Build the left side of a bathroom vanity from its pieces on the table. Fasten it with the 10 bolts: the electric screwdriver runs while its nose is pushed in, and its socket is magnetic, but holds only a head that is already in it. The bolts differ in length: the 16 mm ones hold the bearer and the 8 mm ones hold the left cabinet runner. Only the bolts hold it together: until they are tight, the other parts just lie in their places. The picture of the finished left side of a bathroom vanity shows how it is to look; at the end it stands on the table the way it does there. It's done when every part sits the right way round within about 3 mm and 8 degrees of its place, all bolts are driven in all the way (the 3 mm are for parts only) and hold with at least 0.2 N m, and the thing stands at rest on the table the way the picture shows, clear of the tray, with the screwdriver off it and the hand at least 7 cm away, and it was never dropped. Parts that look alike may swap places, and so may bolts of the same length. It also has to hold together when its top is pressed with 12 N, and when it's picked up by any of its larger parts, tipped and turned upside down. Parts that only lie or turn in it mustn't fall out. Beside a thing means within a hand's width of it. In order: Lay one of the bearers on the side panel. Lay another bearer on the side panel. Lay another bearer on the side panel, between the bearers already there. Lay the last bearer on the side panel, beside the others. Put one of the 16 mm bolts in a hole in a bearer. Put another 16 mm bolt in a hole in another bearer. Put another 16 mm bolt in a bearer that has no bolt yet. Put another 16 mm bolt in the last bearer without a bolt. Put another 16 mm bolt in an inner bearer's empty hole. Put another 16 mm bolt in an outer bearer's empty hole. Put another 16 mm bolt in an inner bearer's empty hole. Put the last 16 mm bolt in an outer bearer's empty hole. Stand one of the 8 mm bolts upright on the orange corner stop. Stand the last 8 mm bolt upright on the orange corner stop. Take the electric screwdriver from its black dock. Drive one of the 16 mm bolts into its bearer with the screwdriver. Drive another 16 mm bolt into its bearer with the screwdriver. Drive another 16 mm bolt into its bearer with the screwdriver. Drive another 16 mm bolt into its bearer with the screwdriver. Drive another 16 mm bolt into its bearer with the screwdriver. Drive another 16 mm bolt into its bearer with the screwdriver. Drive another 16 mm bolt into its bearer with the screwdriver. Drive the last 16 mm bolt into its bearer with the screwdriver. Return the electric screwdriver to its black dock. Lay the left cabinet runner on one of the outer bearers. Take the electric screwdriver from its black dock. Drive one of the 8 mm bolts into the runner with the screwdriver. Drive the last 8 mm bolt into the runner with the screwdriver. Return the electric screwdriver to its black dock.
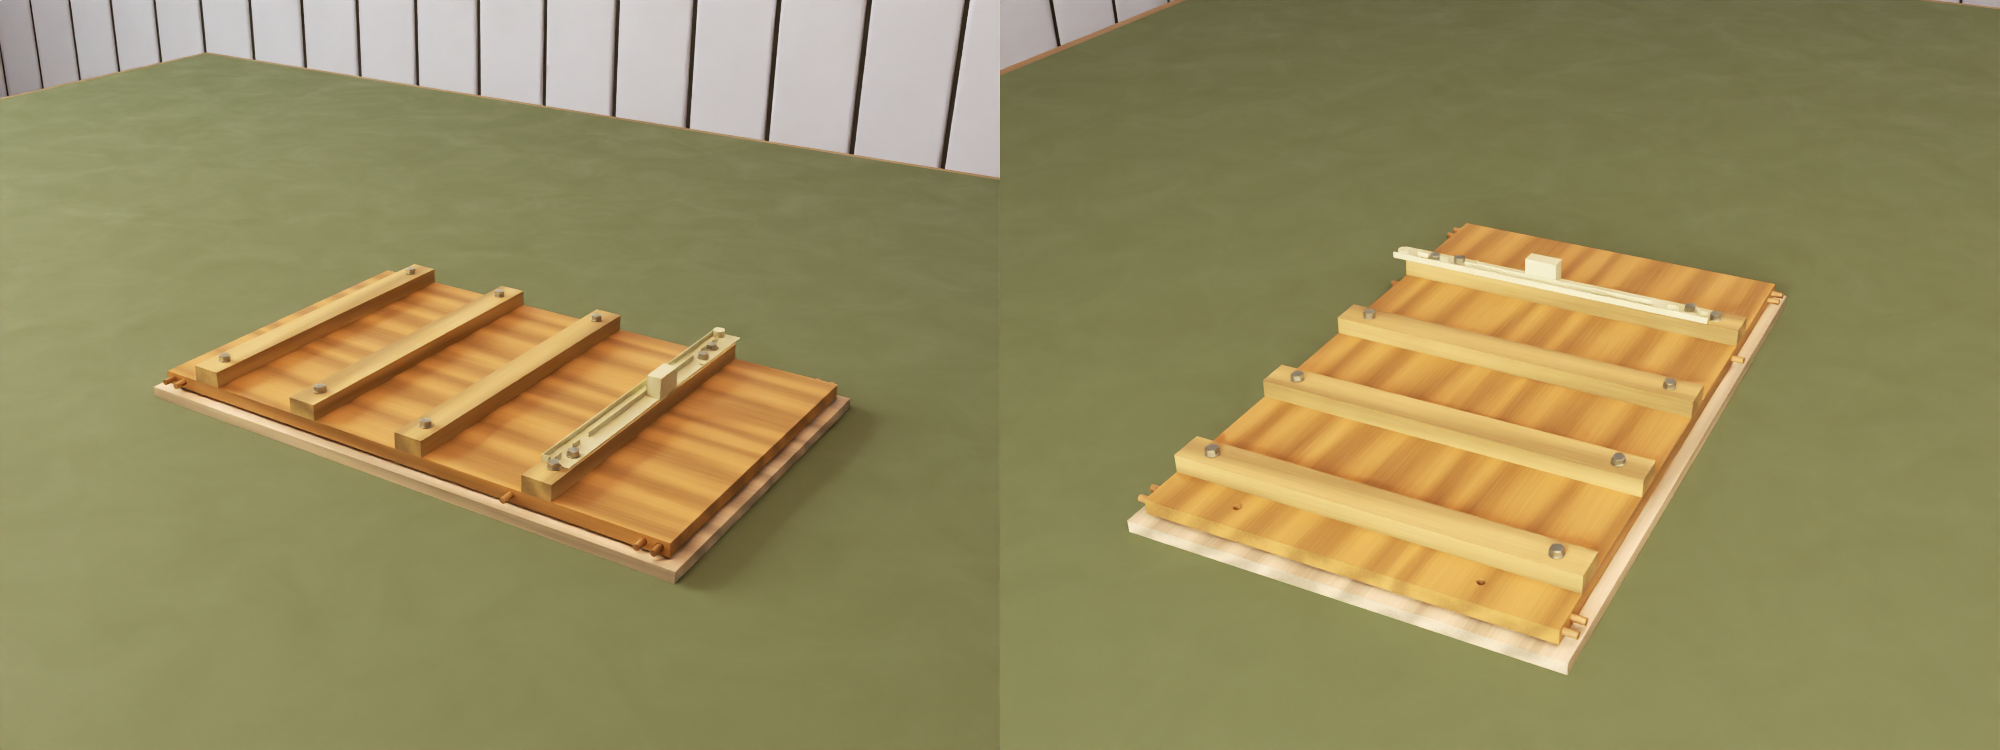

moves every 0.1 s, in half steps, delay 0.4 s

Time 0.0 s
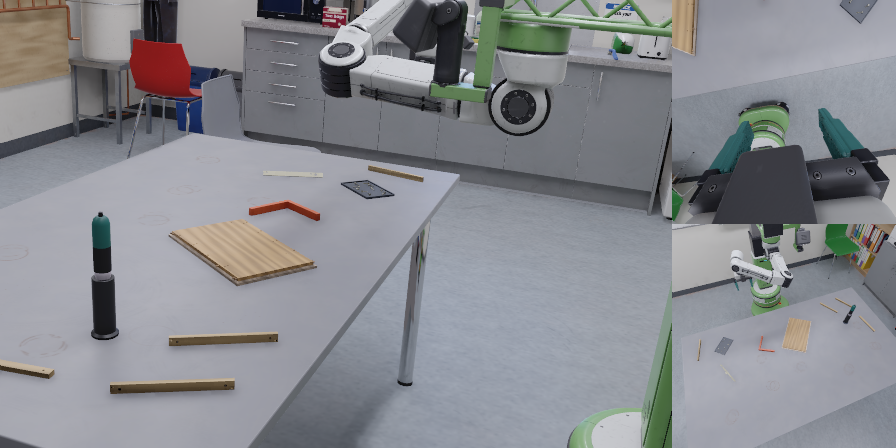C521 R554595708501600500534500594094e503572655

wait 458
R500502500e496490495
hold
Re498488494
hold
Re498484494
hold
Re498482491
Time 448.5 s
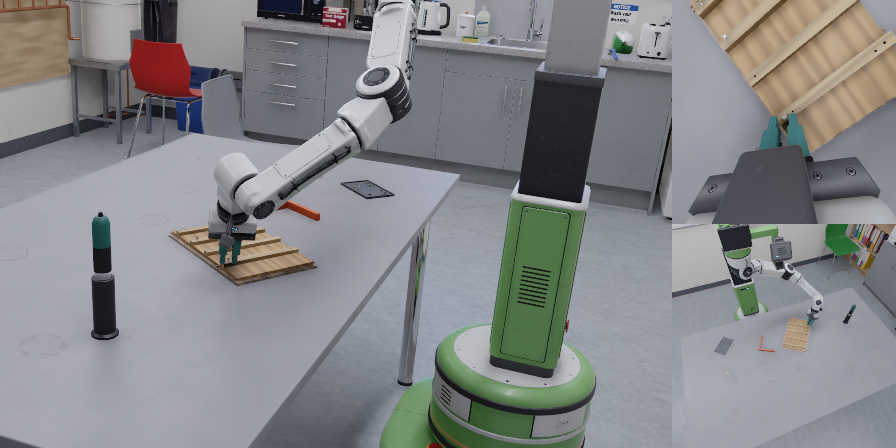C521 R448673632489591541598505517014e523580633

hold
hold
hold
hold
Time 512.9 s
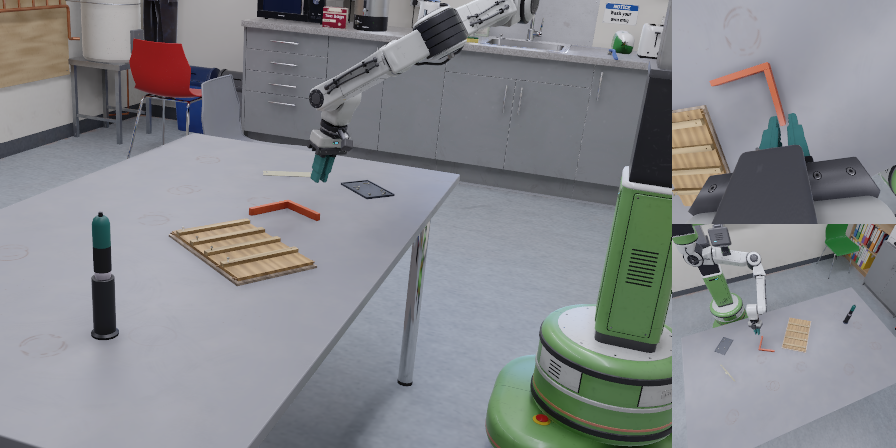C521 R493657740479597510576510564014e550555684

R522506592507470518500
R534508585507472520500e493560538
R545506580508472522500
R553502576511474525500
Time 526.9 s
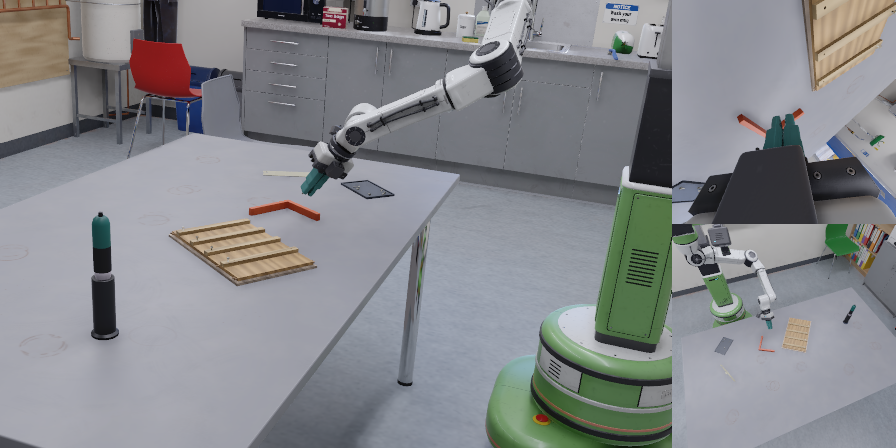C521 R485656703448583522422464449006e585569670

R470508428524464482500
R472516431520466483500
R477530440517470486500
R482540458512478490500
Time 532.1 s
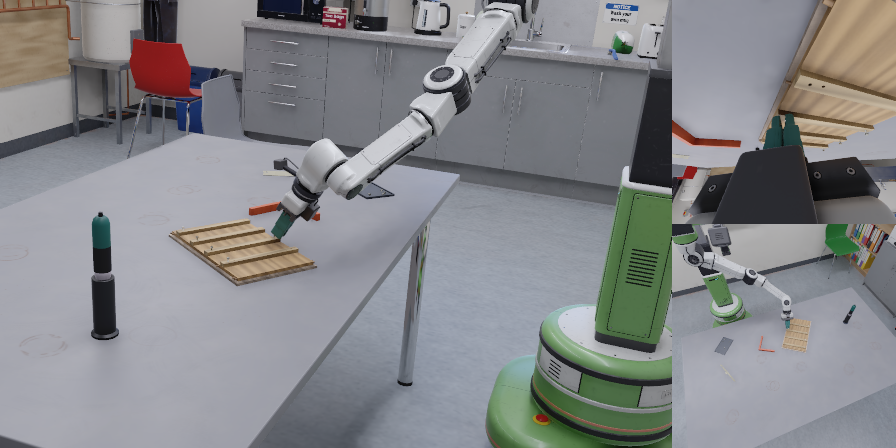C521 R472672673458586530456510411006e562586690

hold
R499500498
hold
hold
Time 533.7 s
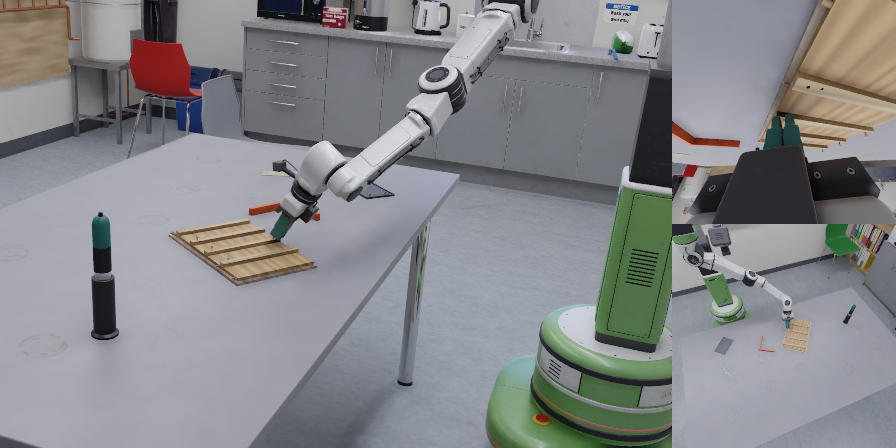C521 R471673673458585531456510411006e561586692

hold
hold
hold
hold
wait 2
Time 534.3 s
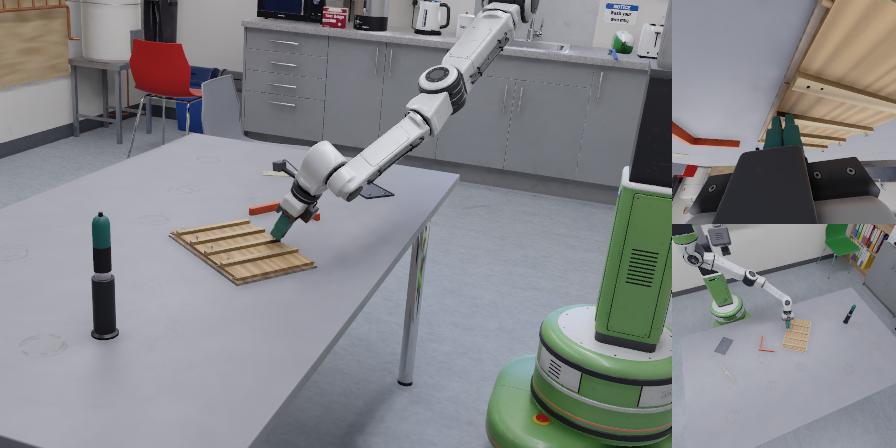C521 R471673673458585531456510411006e561586692

hold
hold
hold
hold
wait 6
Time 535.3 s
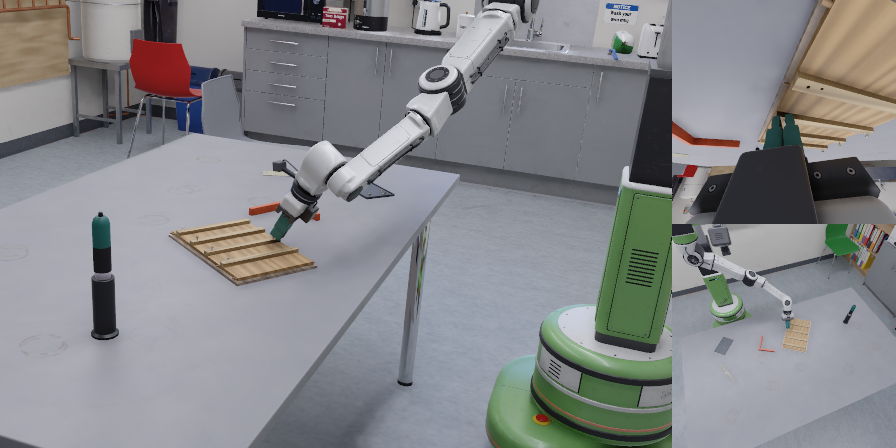C521 R471673673458585531456510411006e561586692

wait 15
R500498500
R500496503
hold
R501498502
R503500500
hold
hold
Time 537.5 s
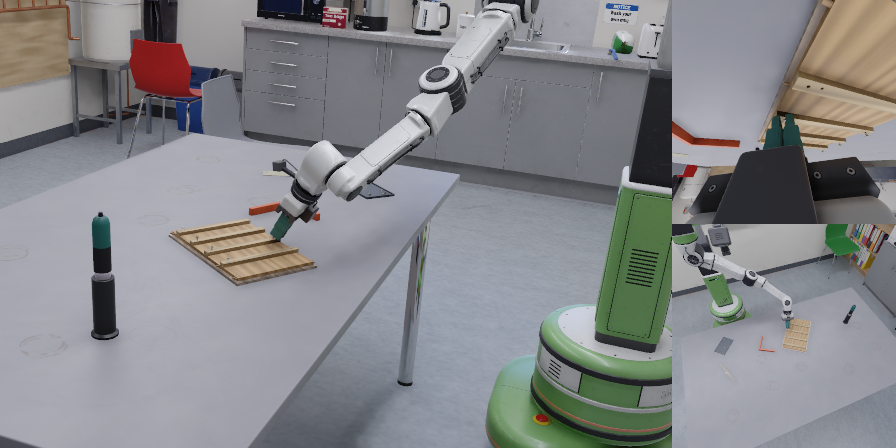C521 R471672673458585530456510411006e561586691

R501500502
hold
R501502502
hold
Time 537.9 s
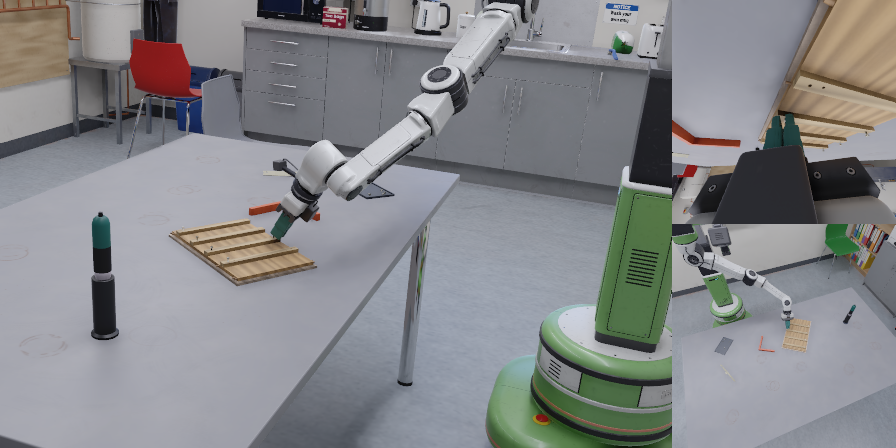C521 R472672673458585530456510411006e562586691

hold
R500502500
R497502500
hold
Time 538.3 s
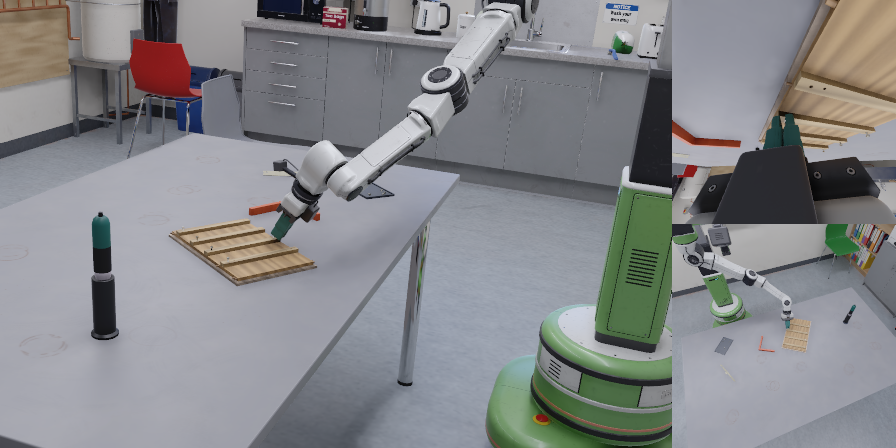C521 R472673673458585530456510411006e562586691

R498500501
hold
R498502501
hold
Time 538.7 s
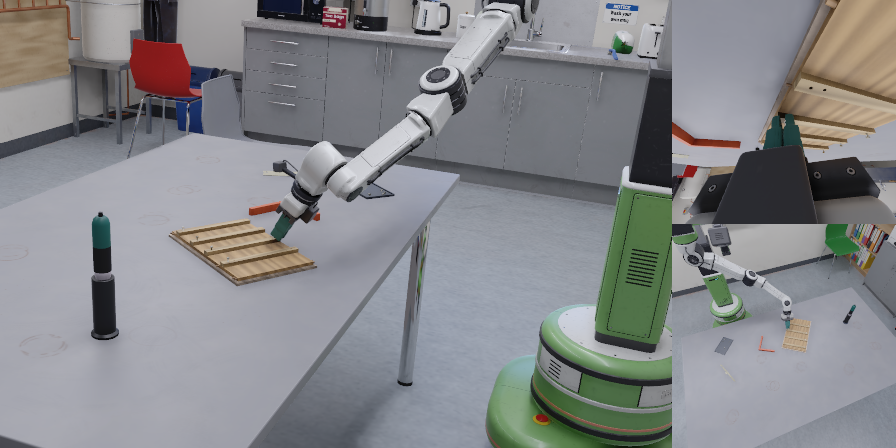C521 R472673673458586530456510411006e561586691

hold
hold
hold
hold
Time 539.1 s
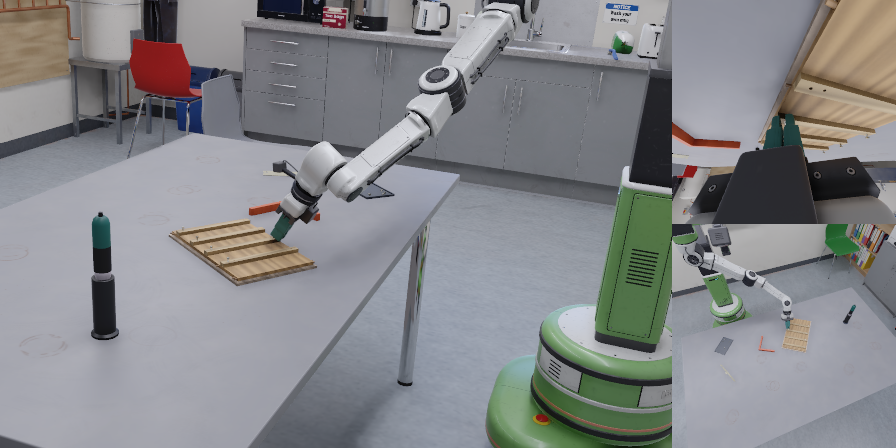C521 R472673673458586530456510411006e561586692

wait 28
R498500501500500500508
hold
hold
hold
hold
hold
hold
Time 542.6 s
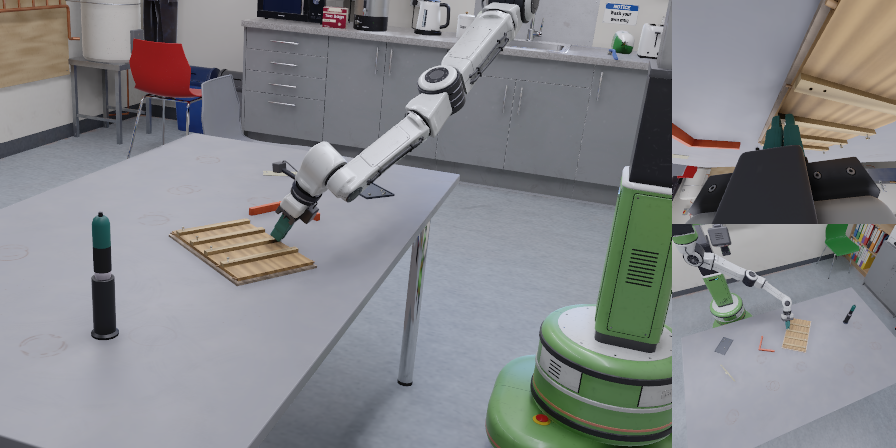C521 R472673673458586530456510411006e561586692

hold
hold
hold
hold
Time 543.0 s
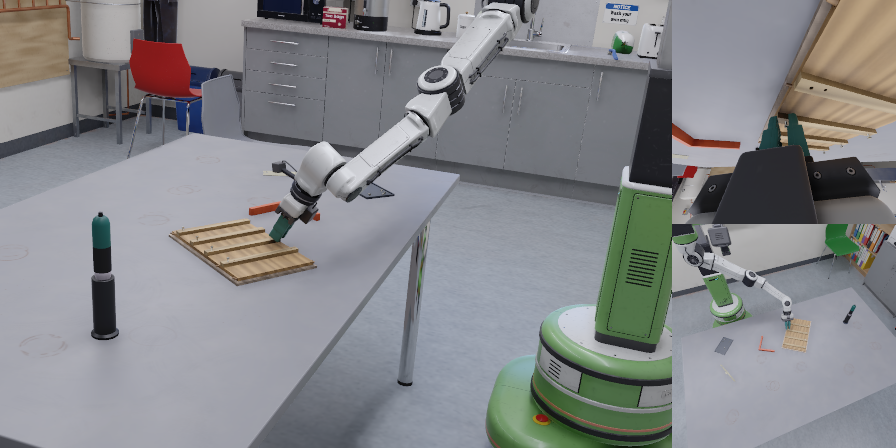C521 R471674673458586530456510411014e560586692

hold
hold
hold
hold
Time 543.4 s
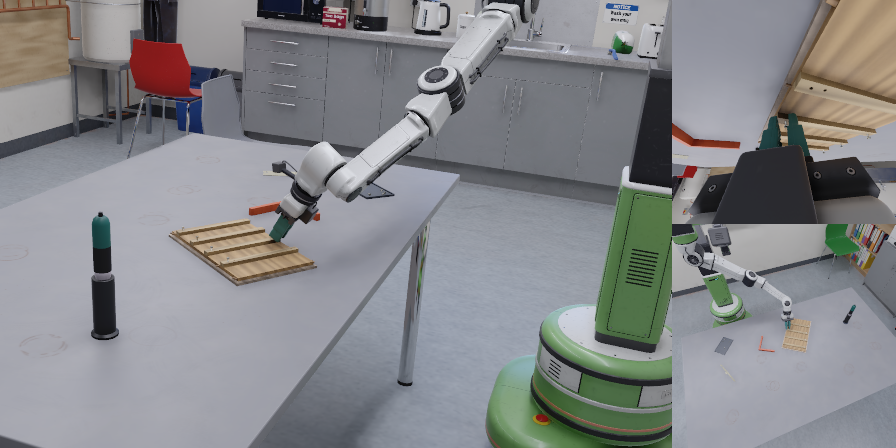C521 R471674673458586530456510411014e561586692

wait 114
R500494500
R500490500
R500480500
R501468502
R507452508501502502500
R516440521501506502500
R527446546504512502500
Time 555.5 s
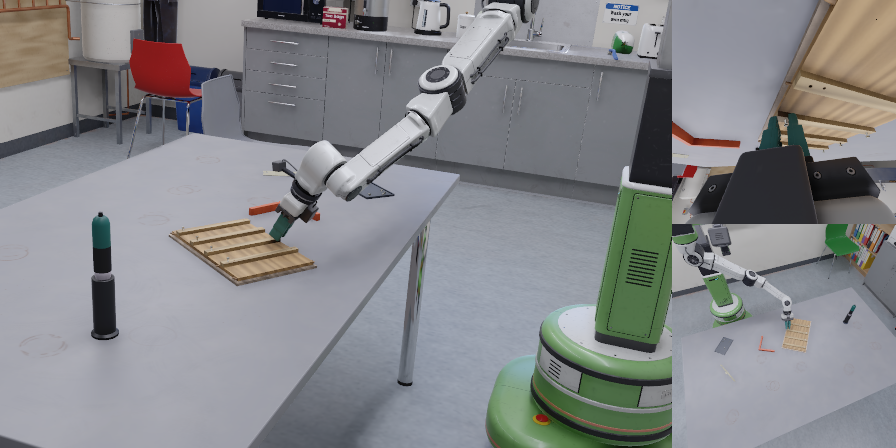C521 R471672673458586530456510411014e562585690

R537462573507518502500e558482463
R543478592507520502500
R548486598507522505500
R553490600508522506500
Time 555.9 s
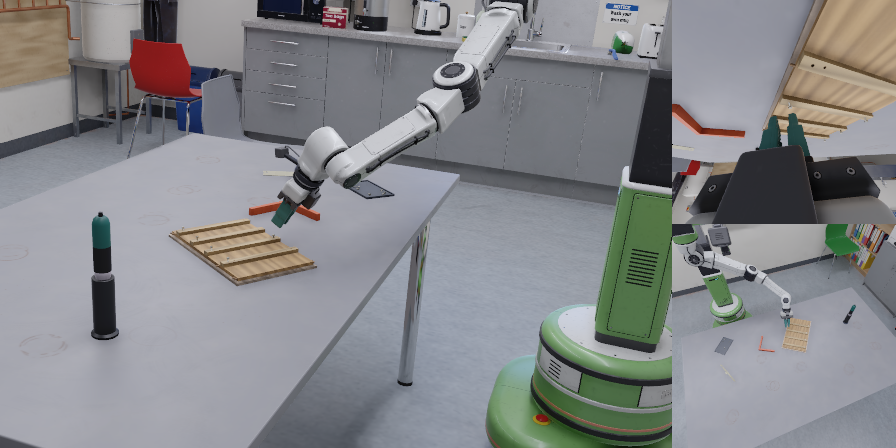C521 R473662676458585532454510412014e573581681

R556490597510522505500e547508491
R553490597510522505500
R549490596508522506500
R549494596508522506500
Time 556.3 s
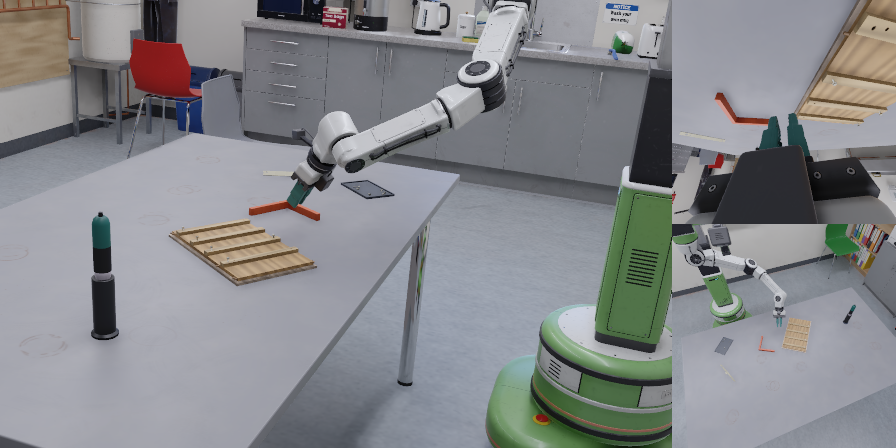C521 R483657696461582541441512420014e585581676

R550496594508520506500e531518505
R550500597509520508500
R549502593509520508500
R549502593511520509500e526526515
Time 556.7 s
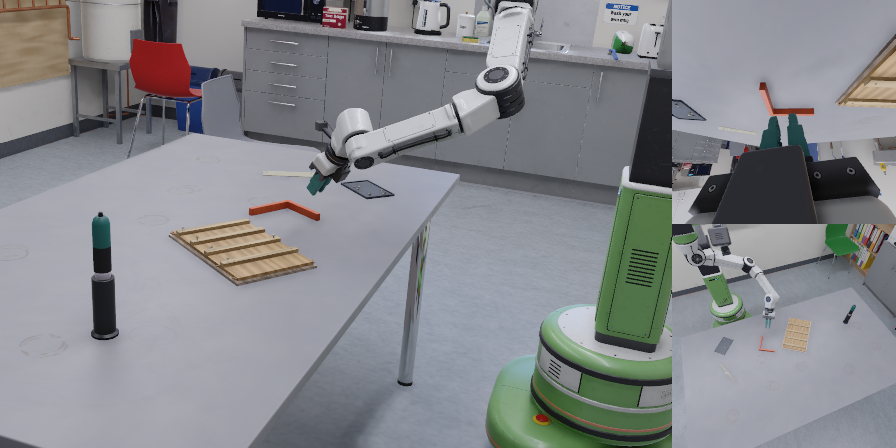C521 R494655716465578552429514431014e593583675

R552504593509520511500
R552506590509520511500
R550508591509518511500
R548508591509518511500
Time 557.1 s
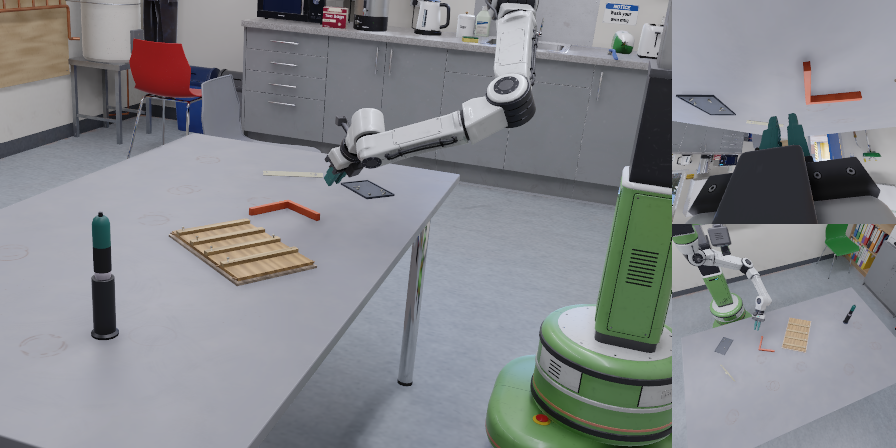C521 R505655736469573561419513443014e599588678

R548510591509518511500e515532524
R550512591509518511500
R550514591510516512500
R547520581510514512500
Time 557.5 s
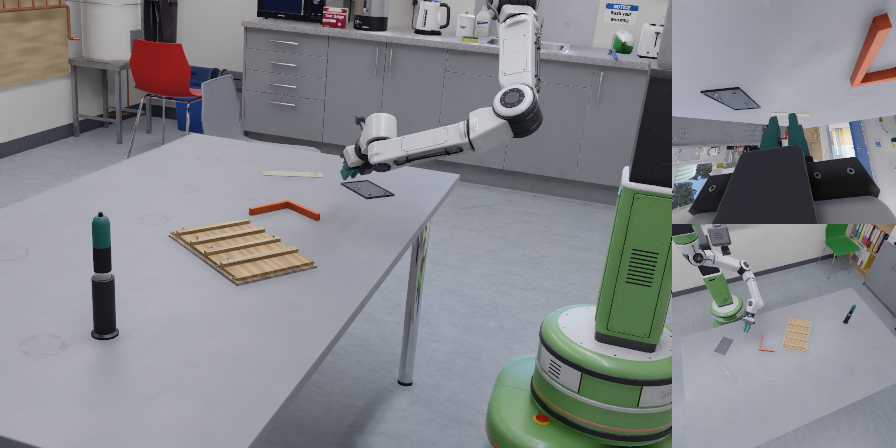C521 R516657756472566570411509455014e605596683

R542530570509512511500
R532542549505510506500
R521550530504506505500
R510548515
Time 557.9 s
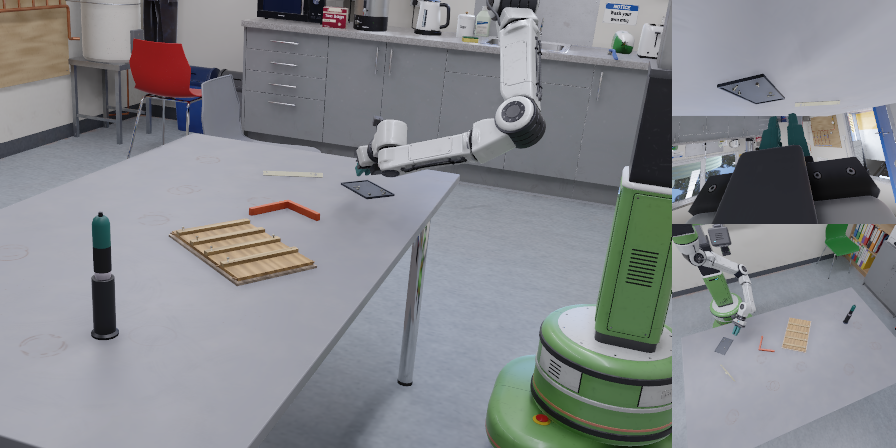C521 R526660775476559577406504467014e609603690

R502538509
R501526504
R503516500
hold
